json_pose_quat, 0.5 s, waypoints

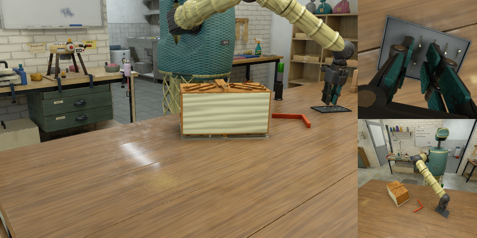R 769 140 51, -19 9 -98, 43 90 0, 21. Base. Camera 1552 -1230 387, -79 54 -29, 56 83 -1
{"arm": {"position": [0.769, 0.140, 0.051], "rotation": [0.106, -0.221, -0.969, -0.022], "gripper": 0.021}, "base": [0.000, 0.000, 0.000]}

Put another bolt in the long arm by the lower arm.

{"arm": {"position": [0.769, 0.141, 0.038], "rotation": [0.104, -0.220, -0.970, -0.023]}}
